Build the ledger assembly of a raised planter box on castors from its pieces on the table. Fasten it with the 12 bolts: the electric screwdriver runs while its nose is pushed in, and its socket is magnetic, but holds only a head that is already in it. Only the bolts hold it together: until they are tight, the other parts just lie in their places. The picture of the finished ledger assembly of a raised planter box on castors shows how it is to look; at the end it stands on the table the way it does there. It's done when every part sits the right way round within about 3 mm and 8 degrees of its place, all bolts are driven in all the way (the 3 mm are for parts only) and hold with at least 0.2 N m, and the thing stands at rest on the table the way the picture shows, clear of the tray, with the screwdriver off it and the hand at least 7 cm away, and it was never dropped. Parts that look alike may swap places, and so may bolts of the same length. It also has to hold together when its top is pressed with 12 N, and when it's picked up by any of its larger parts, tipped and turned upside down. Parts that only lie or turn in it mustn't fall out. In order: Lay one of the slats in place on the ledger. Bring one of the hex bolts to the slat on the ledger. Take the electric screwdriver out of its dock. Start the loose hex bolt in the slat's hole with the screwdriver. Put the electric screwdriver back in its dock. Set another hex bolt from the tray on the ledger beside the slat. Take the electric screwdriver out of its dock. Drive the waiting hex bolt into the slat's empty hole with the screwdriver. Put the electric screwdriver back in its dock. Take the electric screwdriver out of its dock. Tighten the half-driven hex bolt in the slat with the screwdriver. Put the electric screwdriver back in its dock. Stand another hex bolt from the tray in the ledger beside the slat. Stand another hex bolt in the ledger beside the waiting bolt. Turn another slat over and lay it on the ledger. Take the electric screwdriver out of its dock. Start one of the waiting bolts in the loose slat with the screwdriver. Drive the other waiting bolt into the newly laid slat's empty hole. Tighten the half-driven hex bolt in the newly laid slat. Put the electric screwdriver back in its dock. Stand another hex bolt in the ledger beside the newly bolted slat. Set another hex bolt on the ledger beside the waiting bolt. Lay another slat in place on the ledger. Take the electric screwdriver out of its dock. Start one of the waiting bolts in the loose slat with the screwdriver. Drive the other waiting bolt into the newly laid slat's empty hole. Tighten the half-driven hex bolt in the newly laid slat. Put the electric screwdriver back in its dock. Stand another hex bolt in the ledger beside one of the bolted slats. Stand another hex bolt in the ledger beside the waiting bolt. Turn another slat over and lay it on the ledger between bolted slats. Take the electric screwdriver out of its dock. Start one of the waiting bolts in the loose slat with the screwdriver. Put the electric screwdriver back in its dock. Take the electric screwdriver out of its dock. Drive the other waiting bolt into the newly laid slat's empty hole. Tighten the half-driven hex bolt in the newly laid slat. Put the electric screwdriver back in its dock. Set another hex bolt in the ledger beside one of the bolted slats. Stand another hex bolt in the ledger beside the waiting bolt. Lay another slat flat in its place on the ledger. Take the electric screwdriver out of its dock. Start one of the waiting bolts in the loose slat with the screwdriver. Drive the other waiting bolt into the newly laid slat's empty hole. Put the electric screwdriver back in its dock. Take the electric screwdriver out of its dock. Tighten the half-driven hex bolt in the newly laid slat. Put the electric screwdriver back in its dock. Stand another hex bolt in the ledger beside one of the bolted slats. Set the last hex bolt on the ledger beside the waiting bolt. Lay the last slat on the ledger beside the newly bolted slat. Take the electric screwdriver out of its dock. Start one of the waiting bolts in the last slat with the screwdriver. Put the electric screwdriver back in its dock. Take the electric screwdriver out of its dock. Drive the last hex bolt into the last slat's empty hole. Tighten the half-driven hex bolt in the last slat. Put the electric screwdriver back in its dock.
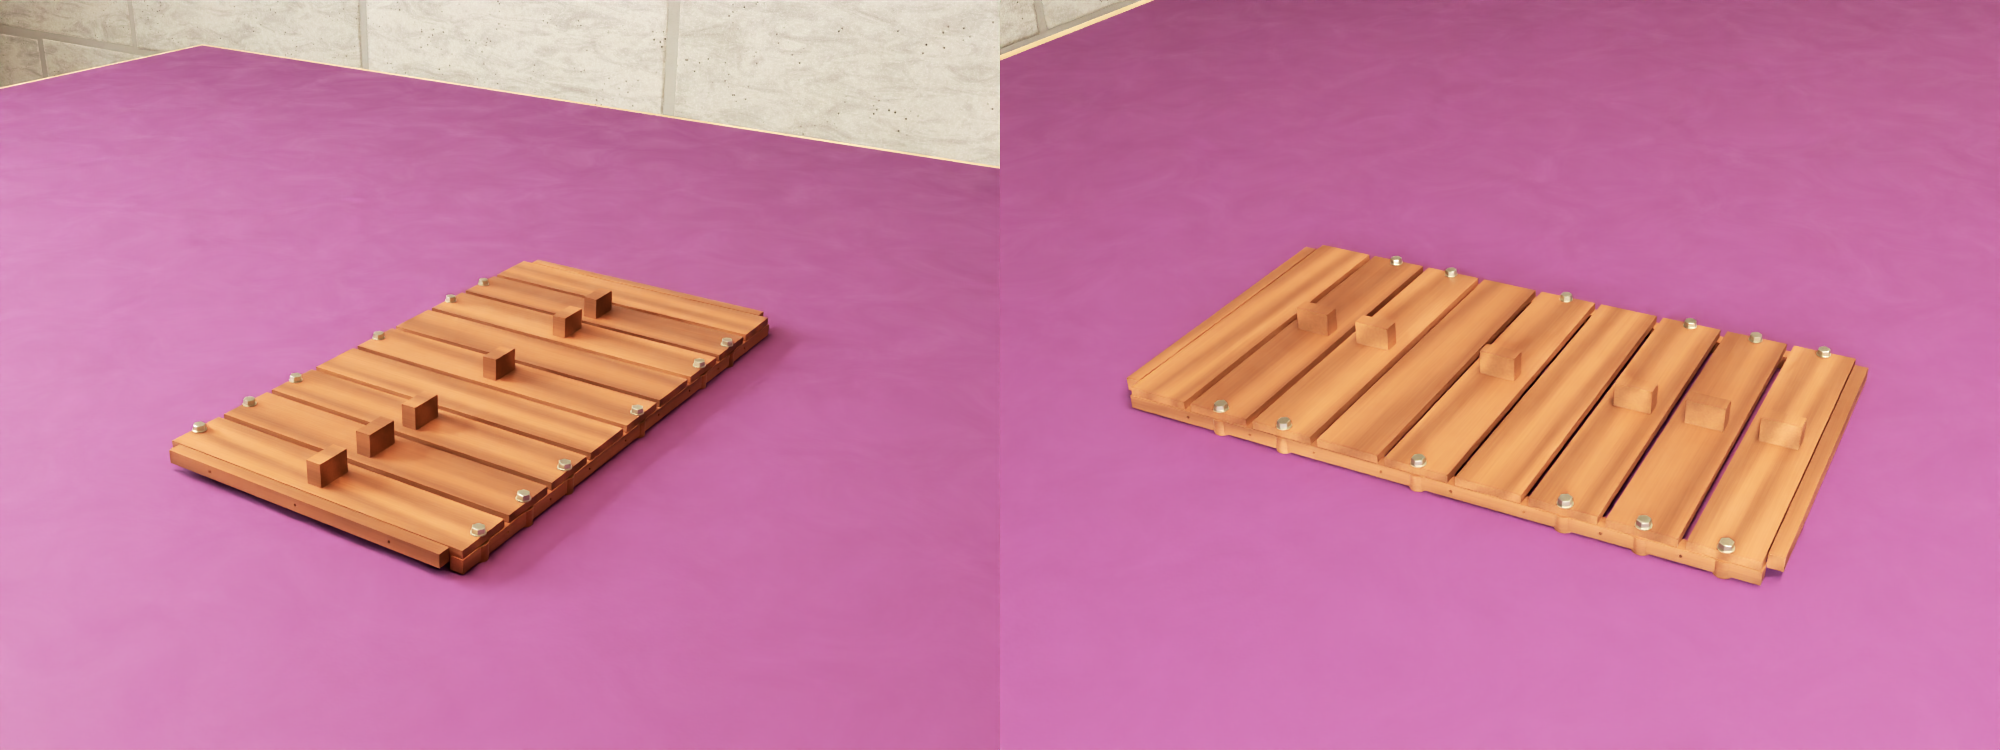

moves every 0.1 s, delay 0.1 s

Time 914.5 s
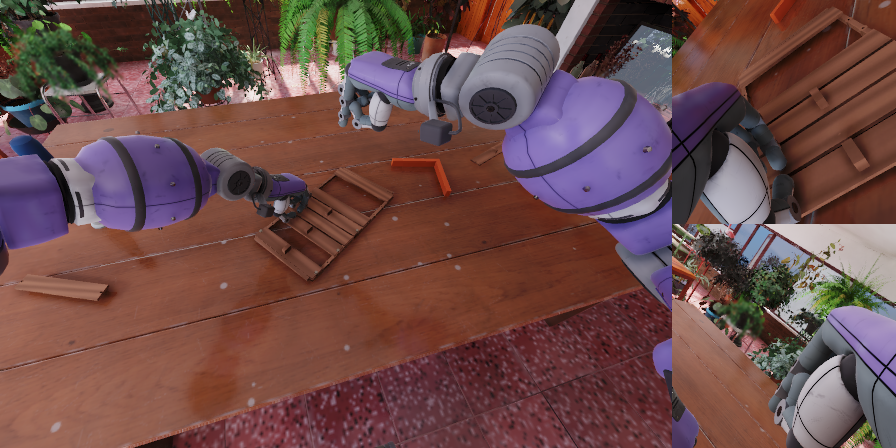C550 R507549353460584537439446557000t521544580i517547624m506544575r490540566e601557293 L479612358504600504438506422000t517464606i518441608m506457574r490459566e424533283 E483550

L498489501i500499500
L495489503
L493488505t501502500i500498500
L493489505
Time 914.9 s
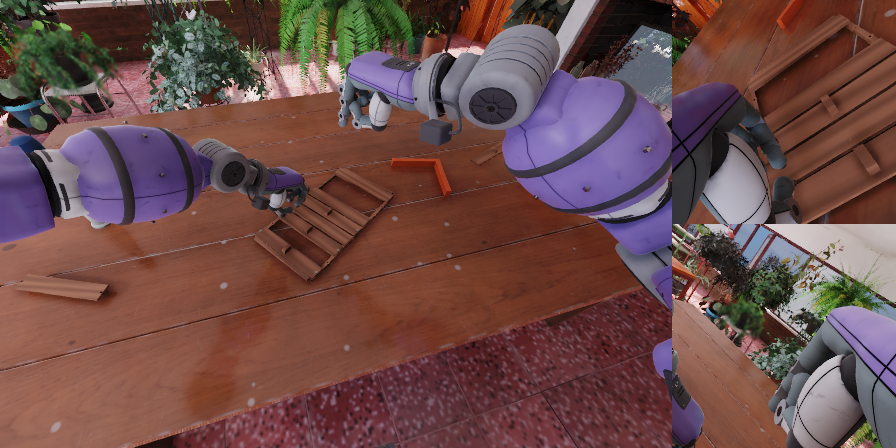C550 R507549353460584537439446557000t521544580i517547624m506544575r490540566e601557293 L478607359504600505438506422002t517466606i518440608m506457574r490459566e422531282 E483550

L496492504
Lt500501500
hold
hold
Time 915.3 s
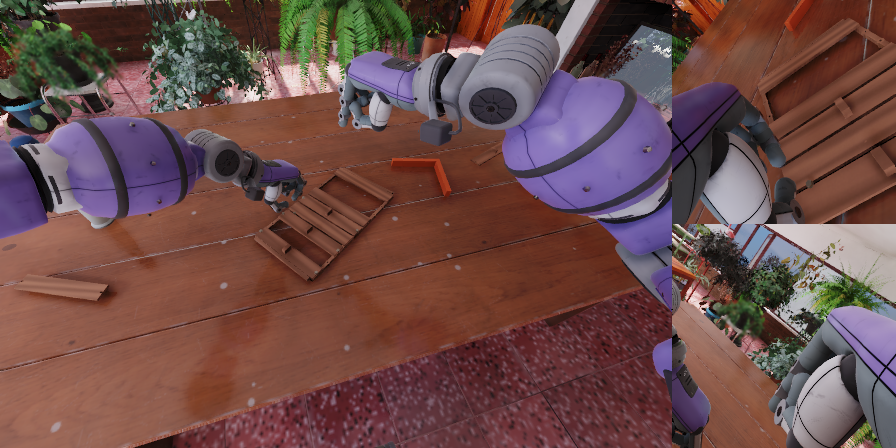C550 R507549353460584537439446557000t521544580i517547624m506544575r490540566e601557293 L476604360504600505438506422004t518467606i518439608m506457574r490459566e421530282 E483550

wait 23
Ri500502501
Rt500500509i499513503
Rt498488533i497531505
Rt495462543i498543502
Rt495449532i499539498
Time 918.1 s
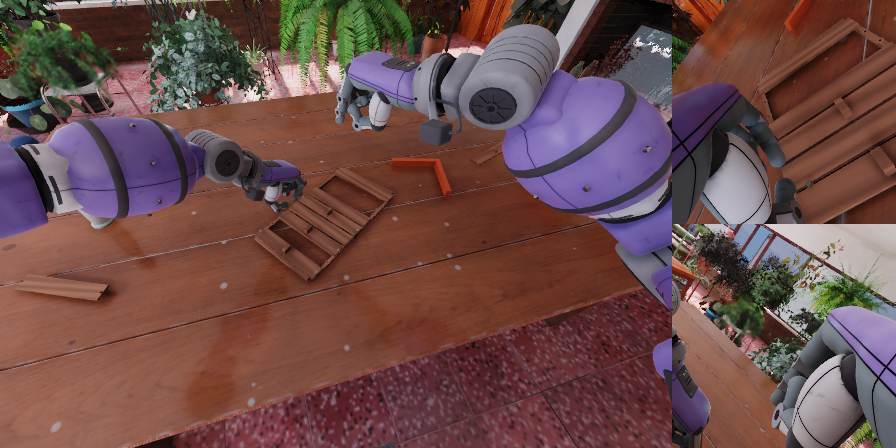C550 R507549353460584537439446557000t521544593i516561628m506544575r490540566e601557293 L476604360504600505438506422005t518467606i518439608m506457574r490459566e421530282 E483550

Rt496456511i500530495
Rt499478499
Rt499491497
Rt500496499
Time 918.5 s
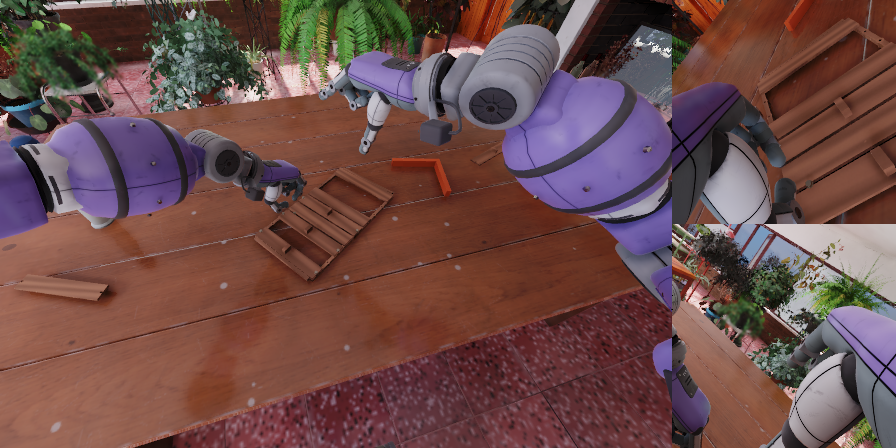C550 R507549353460584537439446557066t515492624i515602625m506544575r490540566e601557293 L476604360504600505438506422005t518467606i518439608m506457574r490459566e421530282 E483550

hold
hold
R501500500t500507502i500498501 L499499500
R509503502499503500500t500513501i500492501 L499490501
R518507504497506500500t500515500i500488501 L500480501e498485500
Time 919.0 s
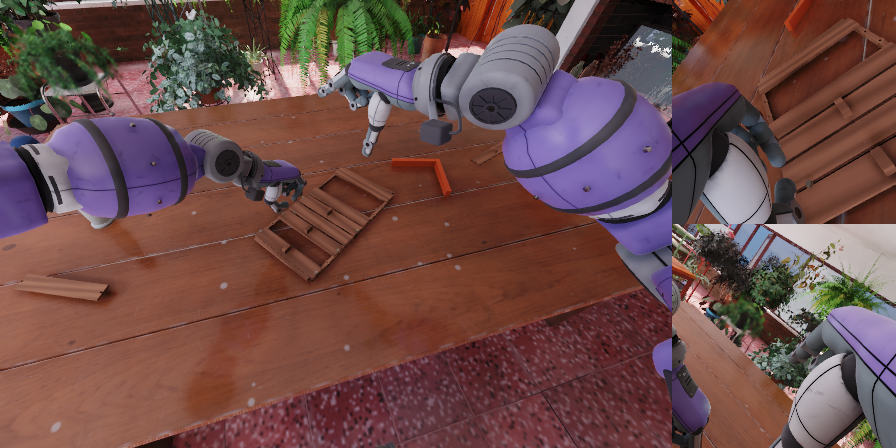C550 R507549353460584537439446557070t515489623i515604624m506544575r490540566e601557293 L476604360504600505438506422005t518467606i518439608m506457574r490459566e421530282 E483550

R529511505495510499500t500511498i500488497 L500476500
R538515507494513499500t500508493i500489491 L500478499
R541517507494514499500t500511486i500488484 L500487499
R542517508493514499500t500510485i501489486
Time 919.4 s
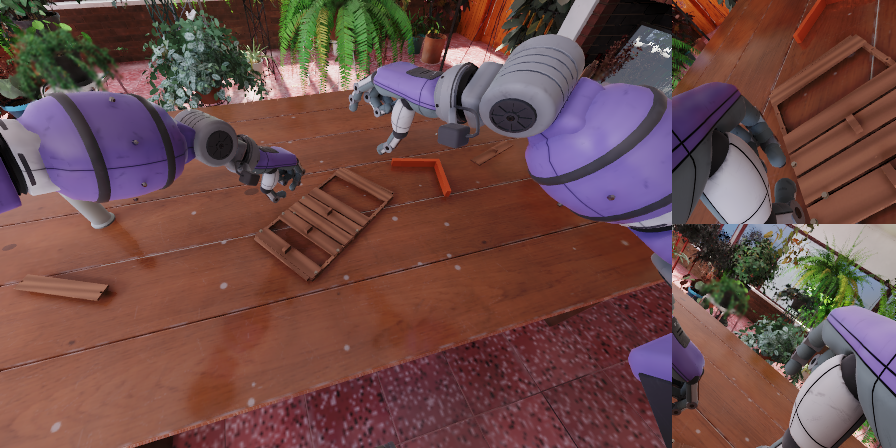C550 R518554355466587537447450568044t515506622i515587622m506544575r490540566e608555287 L476595360504600505438506422005t518467606i518439608m506457574r490459566e420524282 E483550

R542517509493514498500t501509489i502490491
R543517510493515498500t502511495i502490497
R544518509493515498500t501509498i501490499
R543518508493515499500t501511499i501489500
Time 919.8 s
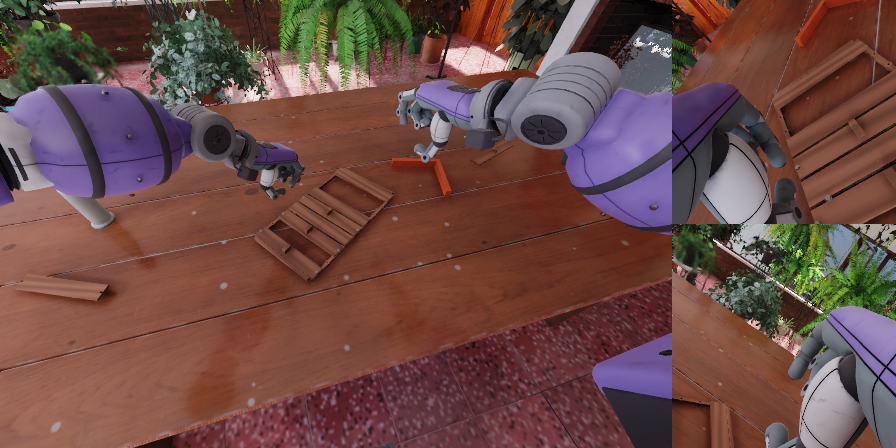C550 R535560358474590534460457581027t516517608i516574608m506544575r490540566e616549278 L476594360504600505438506422005t518467606i518439608m506457574r490459566e420524281 E483550

R544518508493515499500i500495500
R544518509493515498500i501495500
R544518509493515498500t500503500i500499500
R543518509493514499500t500498499i501494498m500500499r500500499
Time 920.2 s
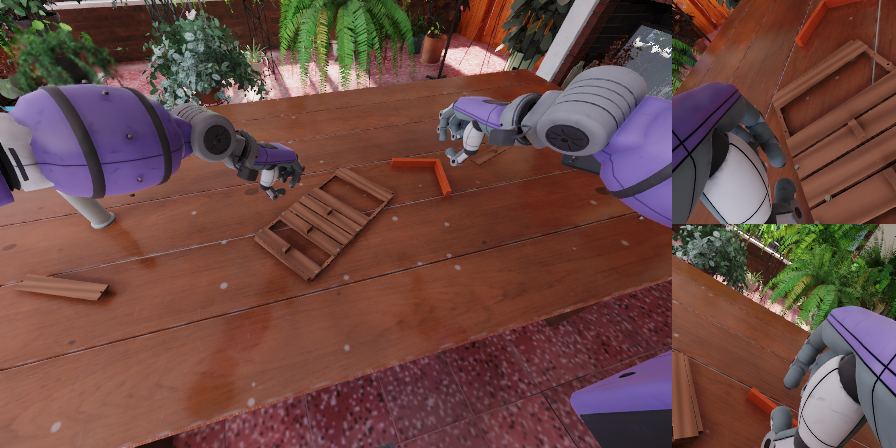C550 R556569362483594529481468593009t517530606i518563608m506544575r490540566e621542272 L476594360504600505438506422005t518467606i518439608m506457574r490459566e420524282 E483550

R542518509493514498500t500507496i502487494m500500497r500500497
R542518509493515498500t502515492i504482490
R543518509493515498500t502514494i503488494m500500497r500500497
R543517509493515499500t500496504i498511506m500500502r500500502
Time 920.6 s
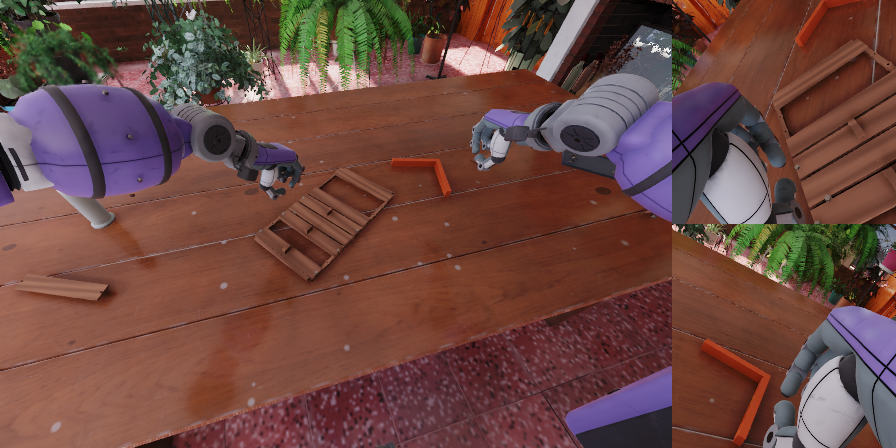C550 R575577366490597522501478598000t518537603i520551602m506544572r490541564e622542270 L476594360504600505438506422005t518467606i518439608m506457574r490459566e420524281 E483550

R542517510493515499500r500500503
R541518510493514498500
R542518511494514498500
R542517511494515498500
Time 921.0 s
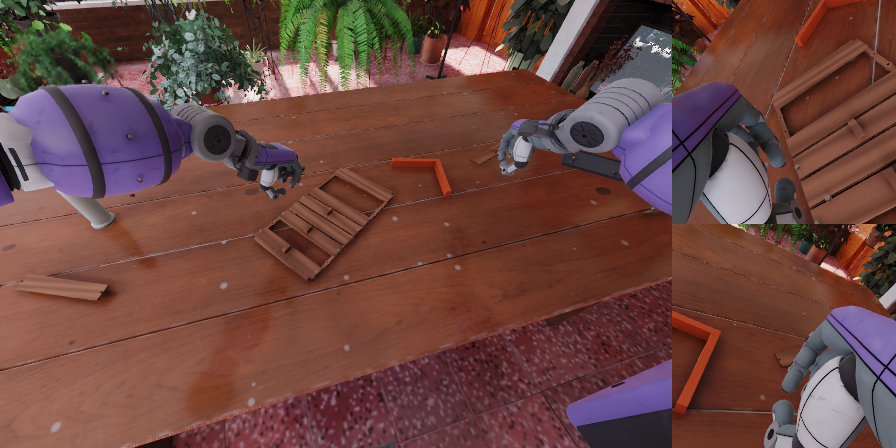C550 R594585370495599513522489597004t518534606i518561608m506544574r490540566e622542271 L476594360504600505438506422005t518467606i518439608m506457574r490459566e420524282 E483550

R541517510494514498500
R540516509494513498500
R533513507495511499500
R524509505496508499500
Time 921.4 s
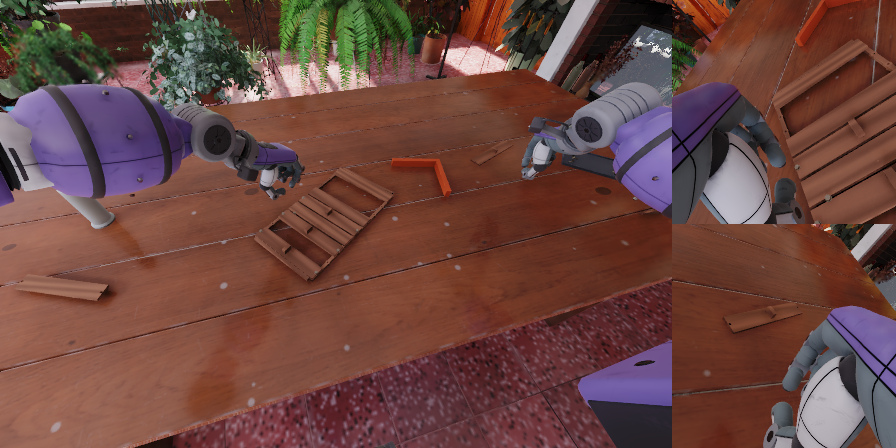C550 R611592374499600504541497591005t518533607i518561608m506544574r490540566e618547276 L476594360504600505438506422005t518467606i518439608m506457574r490459566e420524281 E483550

R513504502498505499500
R504501500
R501500500
hold
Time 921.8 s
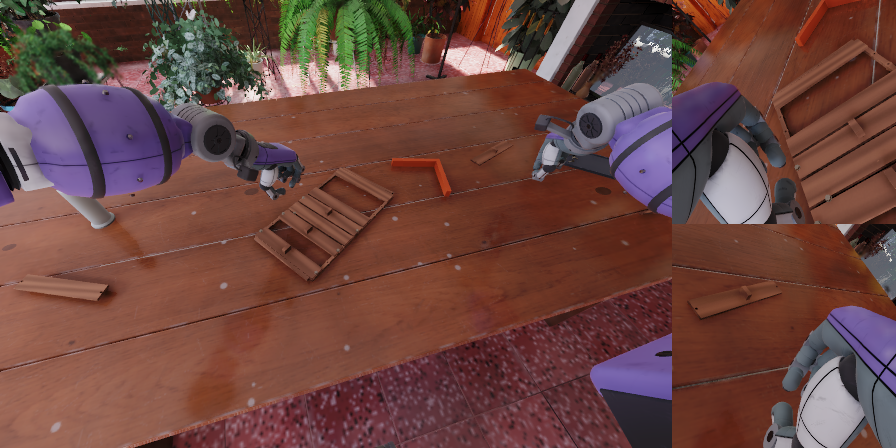C550 R618594375500600500549500587005t518533607i518561608m506544574r490541566e616549278 L476594360504600505438506422005t518467606i518439608m506457574r490459566e420524281 E483550

hold
B500499500
B500496500
B500492499
B501488499
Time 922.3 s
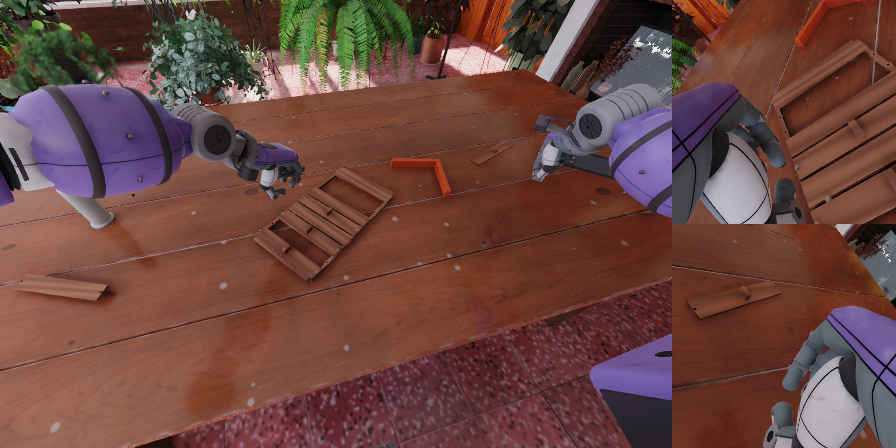C550 R618594375500600500549500587005t518533607i518561608m506544574r490541566e616549278 L476594360504600505438506422005t518467606i518439608m506457574r490459566e420524282 E483550

B501484499
B501480499
B501476498
L501500500500500501500 B501473498
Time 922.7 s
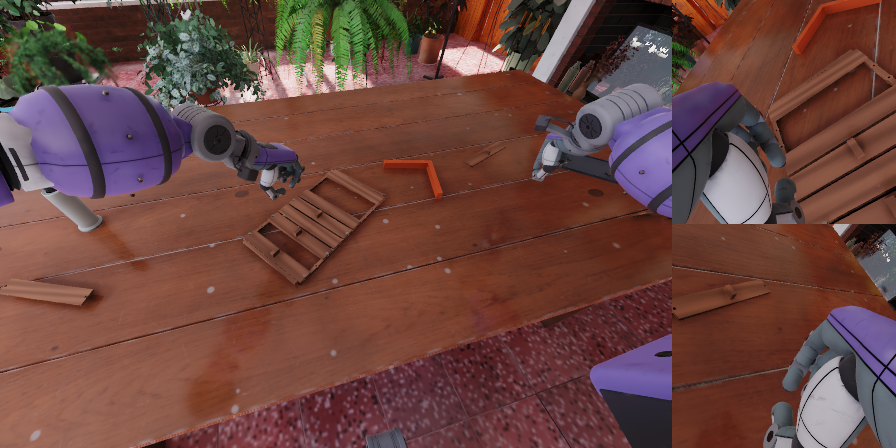C550 R618594375500600500549500587005t518533607i518561608m506544574r490541566e617549278 L476594360504600505438506422005t518467606i518439608m506457574r490459566e420524282 E483550

B501470498
B501468498
B501466497
B501464497
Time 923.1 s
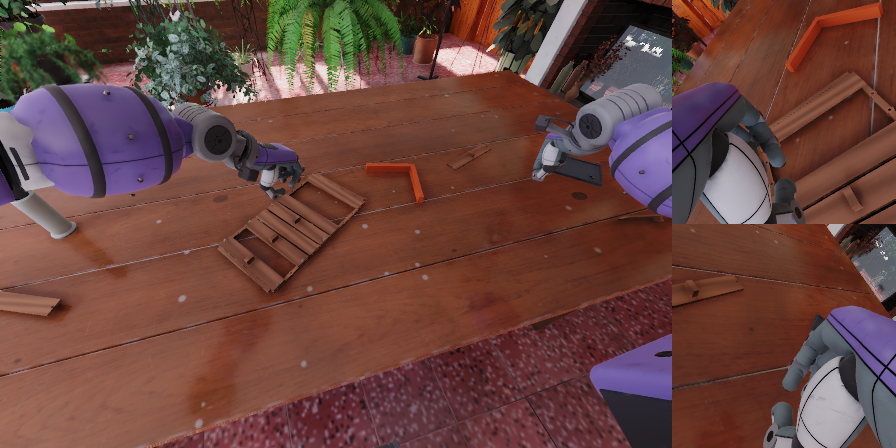C550 R618595375500600500549500587005t518533607i518561608m506544574r490541566e616549278 L476594360503600505438506422005t518467606i518439608m506457574r490459566e420523282 E483550

B501463497
B501462498
B501462498
B501461497
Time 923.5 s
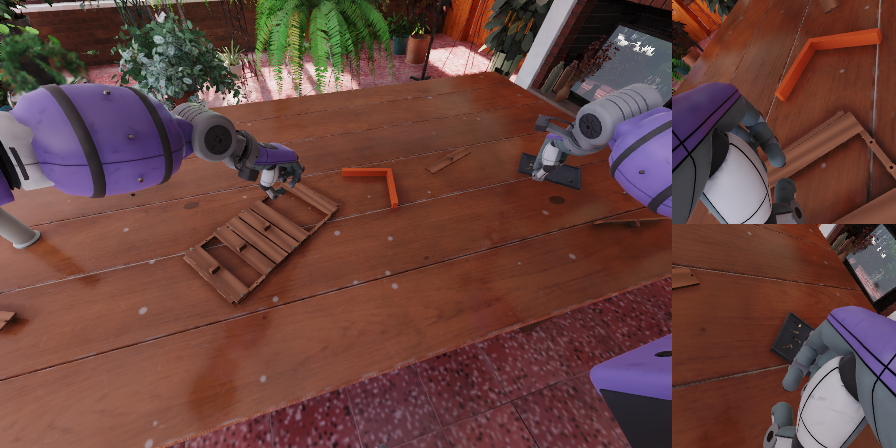C550 R618595375500600500549500587005t518533607i518561608m506544574r490541566e618549279 L476594360503600505438505422005t518467606i518439608m506457574r490459566e422523282 E483550

B502462497
B502463497
B501465498
B501467498
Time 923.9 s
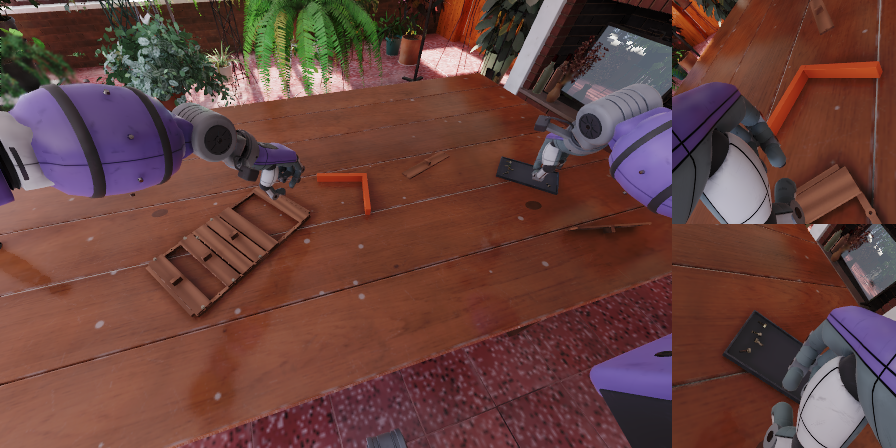C550 R618595375500600500549500587005t518533607i518561608m506544574r490541566e618549279 L476594360503600505438506422005t518467606i518439608m506457574r490459566e422523282 E483550

B501469498
B501471498
B501475498
B501478498
